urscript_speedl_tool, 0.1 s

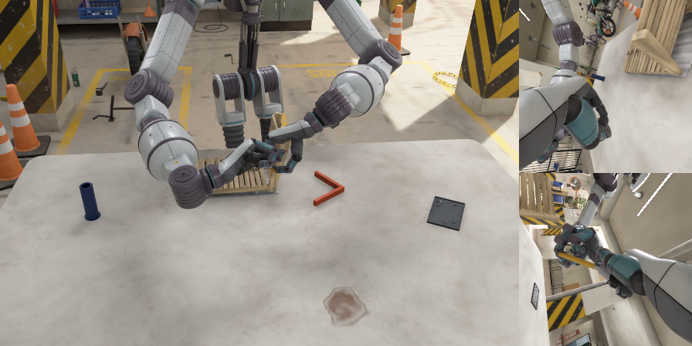R 64 694 1099, 97 24 -9, 23 -65 72, 0, tips 86 117 98, 31 58 101, 7 49 87. L 47 781 1207, -26 82 -50, 93 7 -36, 0, tips 25 -51 133, 28 -67 136, 9 -55 83. Base. Camera 966, 0 54 84, 100 0 0

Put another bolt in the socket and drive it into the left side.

speedl(in_tool([0.000, 0.000, 0.000, 0.00, 0.00, 0.00]), a=5) # right
rq_move(255) # right
set_thumb([0.000, 0.000, 0.000]) # right
set_index([0.000, 0.000, 0.000]) # right
set_middle([0.000, 0.000, 0.000]) # right
speedl(in_tool([-0.010, -0.007, -0.005, 0.00, 0.11, 0.00]), a=5) # left
rq_move(255) # left
set_thumb([0.000, 0.000, 0.000]) # left
set_index([0.009, 0.007, 0.002]) # left
set_middle([0.000, 0.000, -0.010]) # left
set_base([0.000, 0.000, 0.00])
